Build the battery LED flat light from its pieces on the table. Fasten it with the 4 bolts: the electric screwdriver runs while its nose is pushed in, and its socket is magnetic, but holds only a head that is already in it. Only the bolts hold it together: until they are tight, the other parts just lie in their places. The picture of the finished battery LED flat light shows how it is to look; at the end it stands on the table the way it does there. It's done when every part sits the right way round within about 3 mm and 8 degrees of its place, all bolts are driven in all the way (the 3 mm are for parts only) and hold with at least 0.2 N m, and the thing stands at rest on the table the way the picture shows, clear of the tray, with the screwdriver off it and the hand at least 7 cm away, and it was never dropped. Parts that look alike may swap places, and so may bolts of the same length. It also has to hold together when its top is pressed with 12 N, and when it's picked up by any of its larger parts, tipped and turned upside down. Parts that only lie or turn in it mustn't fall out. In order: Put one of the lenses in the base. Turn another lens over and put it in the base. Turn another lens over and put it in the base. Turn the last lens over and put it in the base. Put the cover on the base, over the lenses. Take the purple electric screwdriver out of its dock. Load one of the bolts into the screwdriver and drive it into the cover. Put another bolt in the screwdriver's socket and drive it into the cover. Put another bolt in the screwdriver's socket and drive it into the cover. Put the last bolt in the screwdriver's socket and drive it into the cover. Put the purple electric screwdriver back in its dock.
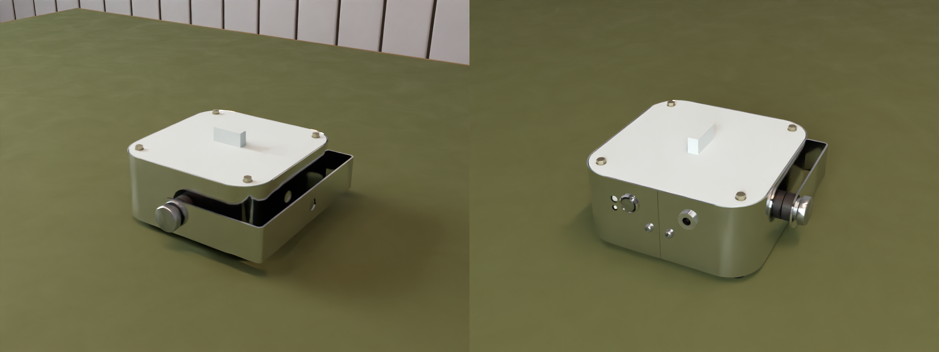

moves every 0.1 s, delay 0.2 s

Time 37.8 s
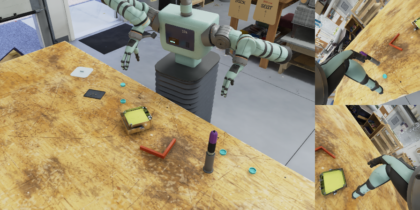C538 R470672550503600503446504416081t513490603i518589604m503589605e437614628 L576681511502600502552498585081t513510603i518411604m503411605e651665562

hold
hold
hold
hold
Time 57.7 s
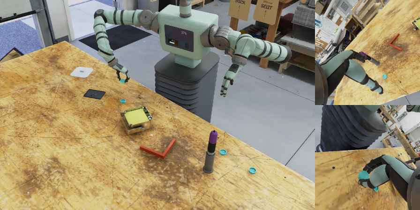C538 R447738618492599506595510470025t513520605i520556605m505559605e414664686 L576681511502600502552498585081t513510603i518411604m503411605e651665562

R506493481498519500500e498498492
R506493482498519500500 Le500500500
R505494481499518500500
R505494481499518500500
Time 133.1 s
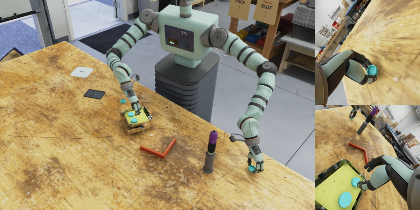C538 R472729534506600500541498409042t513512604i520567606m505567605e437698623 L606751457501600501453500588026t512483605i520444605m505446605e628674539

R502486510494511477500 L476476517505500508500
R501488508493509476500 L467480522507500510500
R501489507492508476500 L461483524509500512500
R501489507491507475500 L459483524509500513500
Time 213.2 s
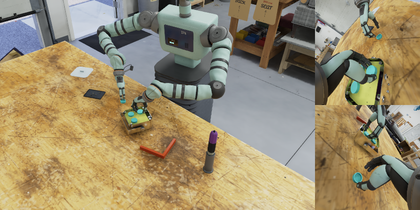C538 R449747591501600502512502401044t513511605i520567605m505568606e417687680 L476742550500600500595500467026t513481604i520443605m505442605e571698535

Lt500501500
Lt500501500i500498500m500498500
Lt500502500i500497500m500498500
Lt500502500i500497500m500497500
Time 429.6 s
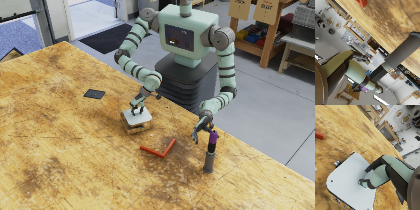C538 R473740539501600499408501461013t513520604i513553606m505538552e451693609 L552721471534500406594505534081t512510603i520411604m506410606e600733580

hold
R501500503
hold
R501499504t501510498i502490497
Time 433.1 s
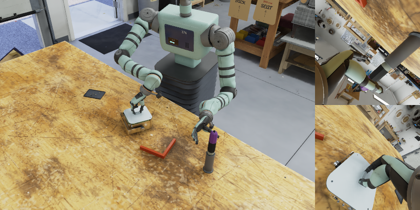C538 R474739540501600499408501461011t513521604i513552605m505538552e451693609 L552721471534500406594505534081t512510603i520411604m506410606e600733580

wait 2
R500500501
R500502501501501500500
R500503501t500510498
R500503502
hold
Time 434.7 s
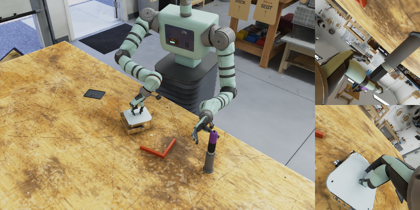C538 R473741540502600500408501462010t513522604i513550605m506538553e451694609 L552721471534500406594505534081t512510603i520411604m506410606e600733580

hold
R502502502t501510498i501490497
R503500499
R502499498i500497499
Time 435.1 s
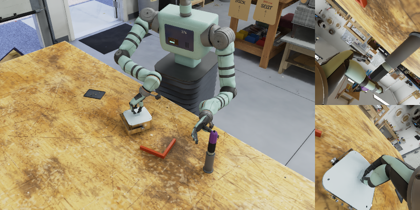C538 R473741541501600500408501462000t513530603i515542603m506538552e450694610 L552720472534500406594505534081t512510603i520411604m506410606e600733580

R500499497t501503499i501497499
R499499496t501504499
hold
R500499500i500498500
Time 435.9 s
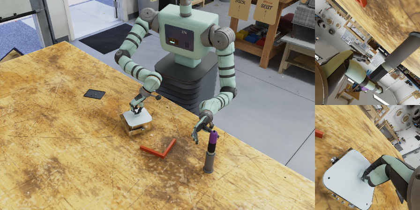C538 R473741540501600500408501462000t512532602i515538603m505538553e451694609 L552720471534500406594505534081t512510603i520411604m506410606e600733580

hold
Rt502505499i501495498
hold
Rt503505499
Ri501495498
Rt504504499
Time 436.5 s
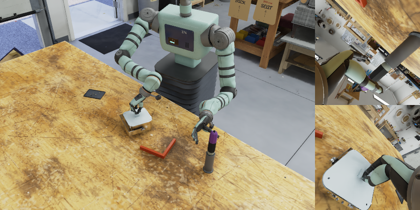C538 R473741539501600500408501462000t510534602i515537603m505538553e451694609 L552720471534500406594505534081t512510603i520411604m506410606e600733580

hold
Rt504503500
hold
hold
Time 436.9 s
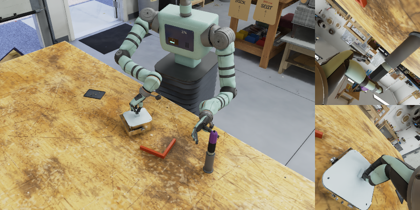C538 R473741540501600500408501462000t509537601i516533602m505538552e451694609 L552720472534500406594505534081t512510603i520411604m506410606e600733580

Ri500499500
hold
Rt504502499i500498499
Rt504505499
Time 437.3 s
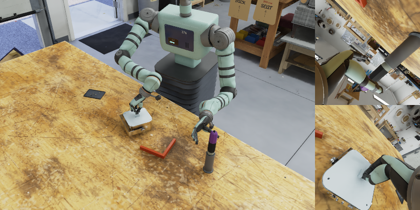C538 R473741539501600500408501462000t510538602i516533602m505538552e451694609 L552721471534500406594505534081t512510603i520411604m506410606e600733580

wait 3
Rt504503499i500499500
Ri500500501m500500501
hold
Rt504503500i500499500
hold
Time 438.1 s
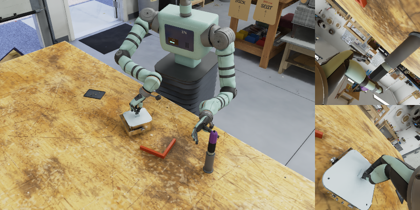C538 R473741539501600500408501462000t509539602i516533602m505538553e451694609 L552721471534500406594505534081t512510603i520411604m506410606e600733580

hold
Rt504500500i499502501m500499501
Ri499503501m500499502
Rm500499503
Rt504502500i500501500
Rt504503500i500499500m500500501
Ri500501500
Rt504500500i500503501
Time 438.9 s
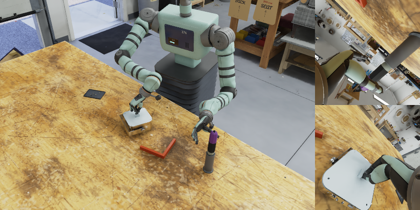C538 R473741539501600500408501462000t509538602i516534602m505537556e451694609 L552721471534500406594505534081t512510603i520411604m506410606e600733580

Rt504498501i499504502m500500501
Rt504505498i500497499m500501500
Rm500500498
Rt504500500i500501500
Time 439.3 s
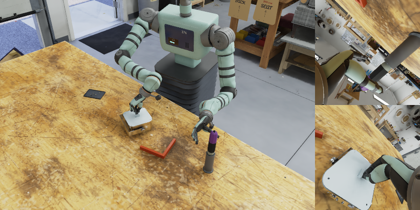C538 R473741539501600500408501462000t509539602i515535603m505537557e451694609 L552721471534500406594505534081t512510603i520411604m506410606e600733580

Rm500499500
Rm500500502
Rt504501500i500501500
Rt504502500
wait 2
Rt504501500i500502501
Rt504500500i499503501m500500501
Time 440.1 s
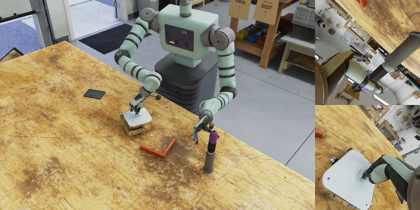C538 R473741539501600500408501462000t509538603i516535603m505537557e451694609 L552721471534500406594505534081t512510603i520411604m506410606e600733580

hold
hold
Rt504502500i500501500
hold
Rm500500499
Rt504500500i500503501m500499500
Ri499503501m500500501
hold
Rt504501500i500502501
Rt504502500i500501501m500500499
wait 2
Rt503500501i499502501
Rm500500501
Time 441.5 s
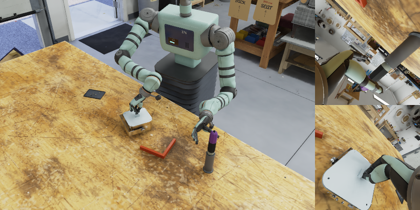C538 R473741539501600500408501462000t509538603i516535603m505537557e451694609 L552721471534500406594505534081t512510603i520411604m506410606e600733580

Rt503498501i499503501
Rt504497501i499504501m500500502
Rt505498501m500500503
Rt505501500i500502501
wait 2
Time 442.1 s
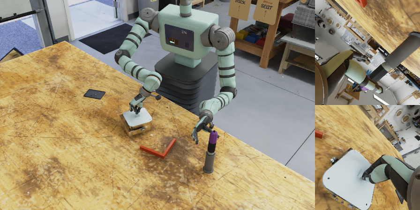C538 R473741539501600500408501462000t509535604i515537603m505537560e451694609 L552720471534500406594505534081t512510603i520411604m506410606e600733580

hold
Rt503502500
Ri500499500
hold
Ri499500500
Rt503503499i500499499m500500499
hold
Rt504509497i501492497m500500498
Rm500500497
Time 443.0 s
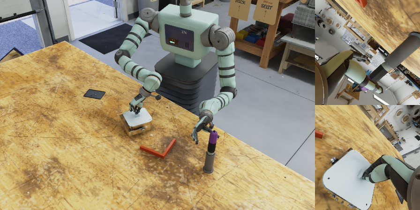C538 R473741539501600500408501462000t510536604i515538604m505537561e451694609 L552721471534500406594505534081t512510603i520411604m506410606e600733580

Rt504509497
Rt503502499i500499499m500500497
Rt503497501i499503501m500500499
Rt504502499i500498499m500500501
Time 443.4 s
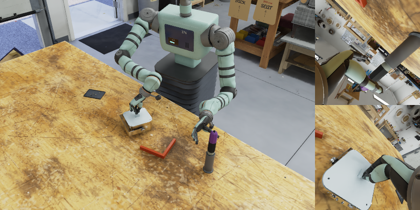C538 R473741539501600500408501462000t509537603i515538604m505537558e451694609 L552721471534500406594505534081t512510603i520411604m506410606e600733580

Rt504508497i501492497m500500499
Rm500500498
hold
Rt504501500i501500500
Ri500501500m500500502
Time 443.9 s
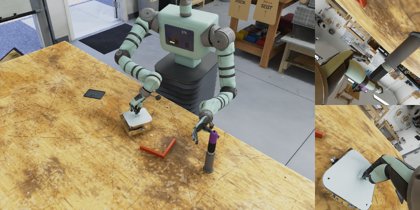C538 R473741539501600500408501462000t509537603i515537604m505537556e451694609 L552721471534500406594505534081t512510603i520411604m506410606e600733580

Ri500501500
Rt505502500i500501500m500500503
R499497502
R499494504
R498486505t504500500i499505502m500500501
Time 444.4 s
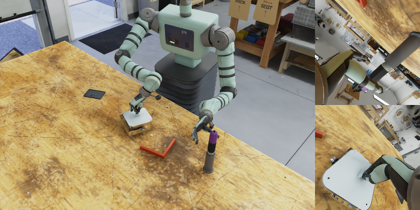C538 R473741539501600500408501462000t509537603i516535603m505537557e451694609 L552720471534500406594505534081t512510603i520411604m506410606e600733580

R498477504t503500501i499507503m500500502
R498474504t503493501i498514503m500500504
R499475503t503493502i498514503
R499481502t503492501i498512502
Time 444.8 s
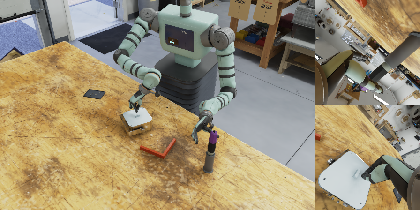C538 R472736541502600500408501462000t510538603i515536603m505537559e449692610 L552721471534500406594505534081t512510603i520411604m506410606e600733580

R499488501t503490501i498513501
R500493501t501489500i499513499
hold
Rt500495500
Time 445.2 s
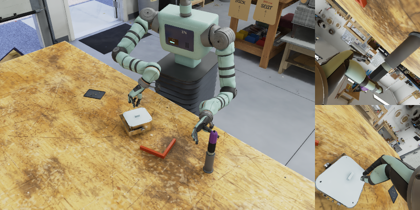C538 R472728541501600500408501462000t512530604i513548607m505537562e448689609 L552721471534500406594505534081t512510603i520411604m506410606e600733580

hold
hold
hold
hold
hold
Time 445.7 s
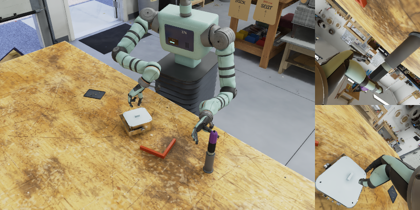C538 R472728541501600500408501462014t513521605i513558605m505537562e448689609 L552721471534500406594505534081t512510603i520411604m506410606e600733580

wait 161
Ri499501501
Rt500494501i499508502
Rt500483501i499519501
Rt500474500i500526499
Rt501475498i501523497
Rt500483497
Rt500492498
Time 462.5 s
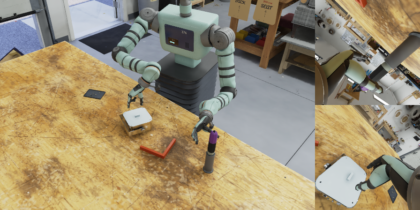C538 R472728541501600500408501462045t512501606i512580606m505537562e448689609 L552721471534500406594505534081t512510603i520411604m506410606e600733580

hold
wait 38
Rt500502501i500498501 L500498500
R497498505t500507501i500493500 L502497494
R493499509499500500500t500510498i499488494 L504497486
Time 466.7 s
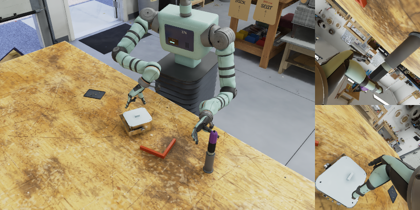C538 R472728541501600500408501462060t513490603i513588604m505537562e448689609 L552721471534500406594505534081t512510603i520411604m506410606e600733580

R486502517498501499500t500512494i500488490 L507496477
R478504526497501499500i500489487 L510495471
R471505532497502499500i501490491 L510497470
R466505535497502499500t497498492i501490496 L509499471
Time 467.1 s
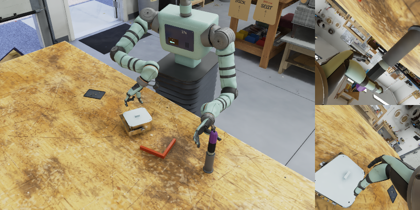C538 R469728545502600498407501462045t512499602i513575600m505537562e444690612 L554720465534500406594505534081t512510603i520411604m506410606e601731574

R464504536496502499500i501490499 L509499477
R465504537495502499500t499499488i501488500 L507498485
R465502537495503499500t500506492i501490500 L505498491
R465500536495503498500t501510495i501495500 L503498496
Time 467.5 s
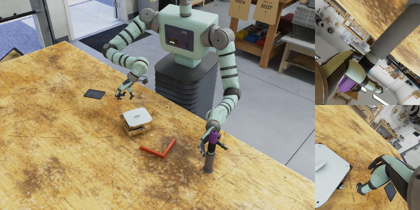C538 R455731559503600492407500464030t514507599i514562591m505537562e430692629 L558720452534499406594505534081t512510603i520411604m506410606e602726565

R465500536496503498500t501510497i501497500 L502498499
R465500536496503499500t500510499i500498500
R465501536495503499500t501510499 L500498501
R466502536495502499500t501507500
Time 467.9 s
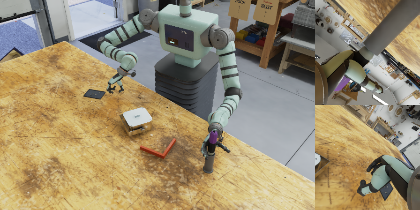C538 R440732574505599484405500468017t514515591i515553592m505537562e420692651 L559720449534500406594505534081t512510603i520411604m506410606e602725562

R467506536495502499500t500502499i501495498m500500499
R468509536495503499500t500508496i502489494m500500497
R468512535495503499500t501515492i503483489
R468514533495502499500t502516493i503487492m500500497
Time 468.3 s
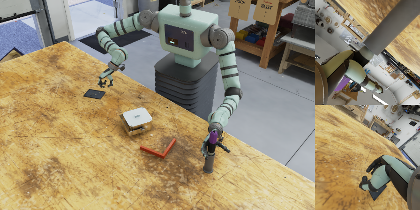C538 R426733590506597476404499471007t515524590i515551591m505537562e416685675 L559720449534500406594505534081t512510603i520411604m506410606e602725562

R467515532496502499500t500497502i498510506m500500502e503474533
R467515531496502499500
R471518527497501499500t500495504
R477522522498501499500
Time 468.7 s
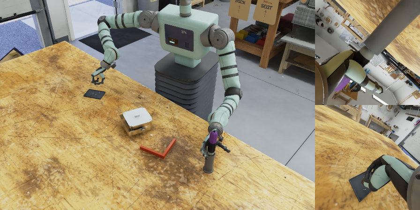C538 R411740604507595469403499475000t515532587i517542587m505537559e417674693 L559720449534500406594505534081t512510603i520411604m506410606e602725562

R487521514498501499500
R496517505
R500509501
R501502500
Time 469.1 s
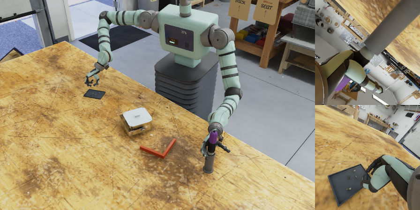C538 R401749614508594466403499476004t515528591i515551592m505537562e419671700 L559720449534500406594505534081t512510603i520411604m506410606e602725562

hold
hold
hold
Lt501498501i500505502m499501500
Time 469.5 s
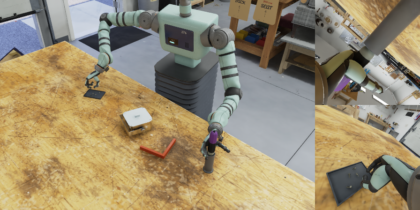C538 R401752614508593465403499476004t515527591i515551592m505537562e419674699 L559720449534500406594505534081t512510603i520411604m506410606e602725562

Lt506483504i499529500m499518499
Lt512458499i497553481m499546483
Lt512444487i497548455m499552461
Lt509457484i498523453m499535452
R501499501 Lt505476486m500513468
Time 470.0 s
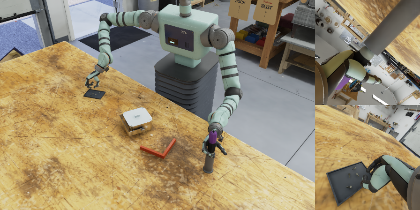C538 R401752614508593465403499476004t515527591i515551592m505537562e419674699 L559720449534500406594505534023t521484606i518454597m505444598e602725562

Lt503488490i500496488
Lt503490491i501496489m500500491
Lt502491492i501496487m500500489
Lt501491492i501496486m500499488
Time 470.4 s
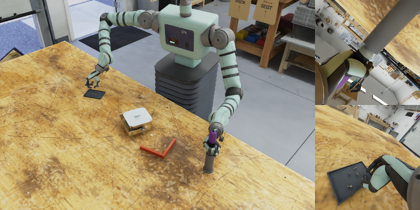C538 R401752614508593465403499476004t515527591i515551592m505537562e419674699 L560720449534500406594505534000t527452591i517467565m504467565e603725562

Li501494487m500499488
Lt501492493i501493487m501498487
Lt501491494i501493485m501497486
Lt500491494i501492485m500497485
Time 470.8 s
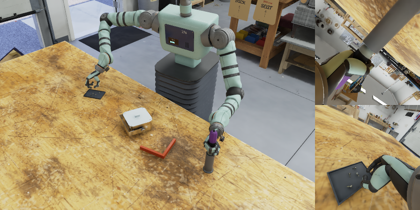C538 R401752614508594465403499476004t515527591i515551592m505537562e419674699 L560720449533500406594504533000t529448586i517468563m504468564e604724561

Li501492484m500496485
Lt500492495m500495484
Li500492484
Lm500494484
Lt500492495m500494483
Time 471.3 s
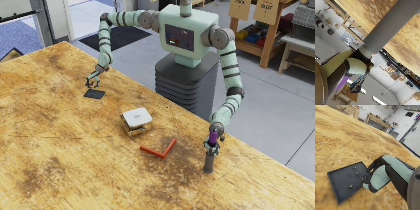C538 R401752614508594465403499476004t515527591i515551592m505537562e419674699 L560720449533500406594504533000t529447585i517468562m505469562e605724561

Lt500491495i501492484
hold
Lt499491495i501492483m500494483
Lt499490495
Li501492483
Lm500494482
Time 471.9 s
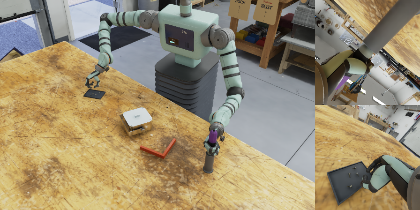C538 R401752614508593465403499476004t515527591i515551592m505537562e419674699 L560720449533500405594504533000t529447586i517469562m504469561e605724561

Lt499489493i501492483
Lt499488492
Li501492482m500494482
Lt499487491
hold
Li501492482
Lm500494482
hold
Lt499487490i501493481
Lm501494482
hold
Lt499488491
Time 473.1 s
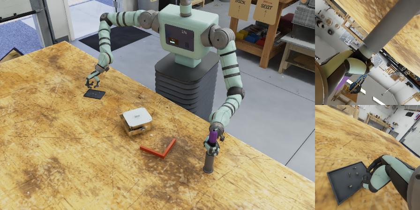C538 R401752614508593465403499476004t515527591i515551592m505537562e419674699 L560720449533500405594504533000t529447587i517469561m504470560e605723561

Lm500494482
Li501492481
hold
hold
Li501492480
hold
hold
hold
Lt499489492
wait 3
Lt499489493
hold
hold
Lm500493483
hold
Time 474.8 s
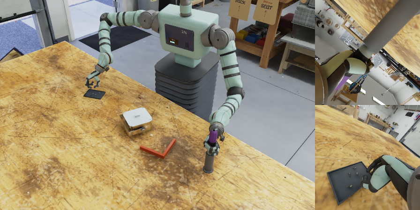C538 R401752614508593465403499476004t515527591i515551592m505537562e419674699 L560720449533501405594504533000t529447587i517470561m505471560e605724561

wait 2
Lt499489493i500492480
R500501498500501500500
R500503496
R501507493500502500500
R501510491500503500500
R501510493 Li501492480
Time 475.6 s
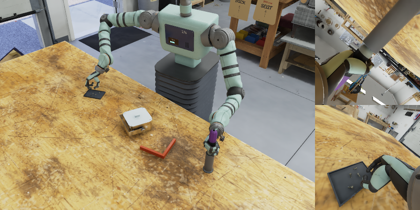C538 R401753613507594465403499477004t515527591i515551592m505537562e419676699 L560720449533501405594504533000t529447587i516470561m504471560e605724561

R501508497500501500500
R500505500
R499503500
hold
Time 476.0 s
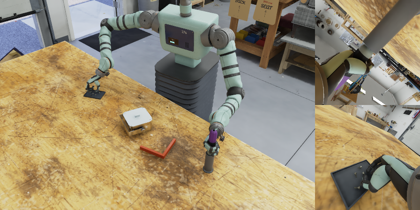C538 R402757610506594465402499480004t515527591i515551592m505537562e420682696 L560720449533501405594504533000t529447587i516470561m504471560e605724561

hold
Rt500504500i500497500 Lm501493484
Rt500506500i501495500
Rt500506500i501495500
Ri501495500
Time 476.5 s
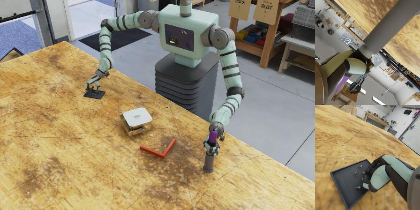C538 R402758610506594465402499480002t515529591i515550592m505537562e420683696 L560720449533501405594504533000t529447587i516470561m505471560e605724561

Rt500503500i500495500 Lm500493484
Rt500503500
Rt500500499i500498499 Li501492480
Rt500502498i501497498m500500499
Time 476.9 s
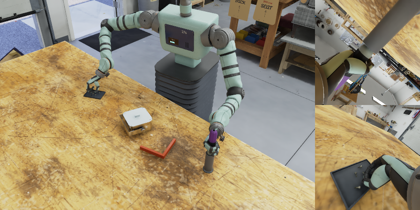C538 R402758610506594465402499480000t515534591i516544592m505537562e420683696 L560720449533500405594504533000t529447587i516470561m505471560e605724561

Rm500500498
Rt500502499
Ri500498499m500500498
hold
